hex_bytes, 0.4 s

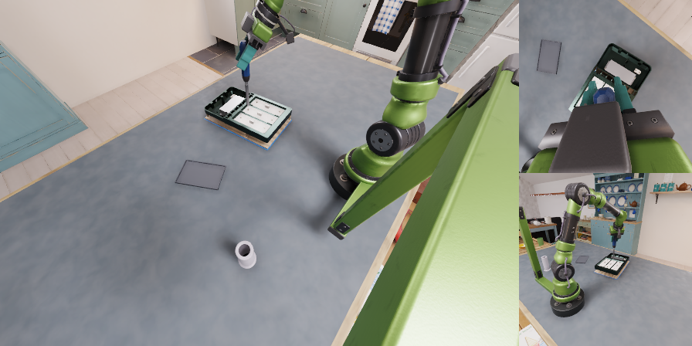R -56 296 613, -55 83 -5, -14 -3 99, 31. Camera 533, 0 84 55, 100 0 0

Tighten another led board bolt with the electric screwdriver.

7A67FF874800800800FFF
